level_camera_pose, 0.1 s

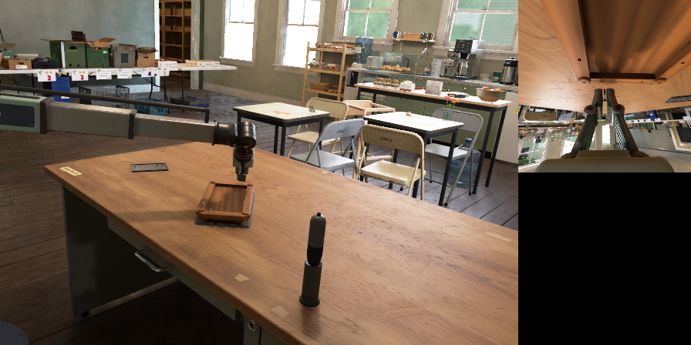R -35 502 1508, -4 80 60, -100 0 -7, 6. Base. Camera 578, 2 31 95, 100 -6 0
R491626627496580560400500493006 B500500500

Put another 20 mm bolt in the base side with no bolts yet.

R492628626496579561400500493000
